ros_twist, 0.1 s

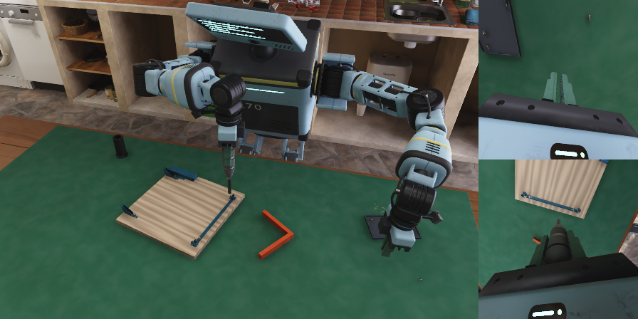R 511 -11 253, 1 -4 -100, -97 -26 0, 35. L 576 452 77, -5 -10 -99, 99 13 -6, 8. Base. Camera 1317 261 889, -76 -23 -60, -27 96 -1

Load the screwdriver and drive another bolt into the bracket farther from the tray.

right_twist: {linear: {x: 0.000, y: 0.000, z: 0.000}, angular: {x: 0.00, y: 0.00, z: 0.00}}
right_gripper: {position: 0.025}
left_twist: {linear: {x: 0.038, y: 0.196, z: 0.001}, angular: {x: 0.23, y: 0.00, z: 1.36}}
left_gripper: {position: 0.009}
cmd_vel: {linear: {x: 0.000, y: 0.000}, angular: {z: 0.00}}
